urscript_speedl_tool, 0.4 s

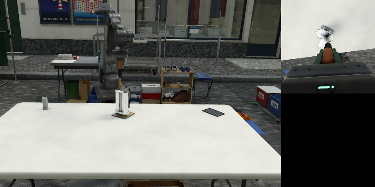R -140 390 1810, 0 100 1, -100 0 4, 29. Base. Camera 1518, 1 31 95, 100 -2 0

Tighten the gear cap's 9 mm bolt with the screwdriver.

speedl(in_tool([0.034, 0.012, -0.020, 0.00, 0.00, 0.00]), a=5)
rq_move(255)
set_base([0.000, 0.000, 0.000])
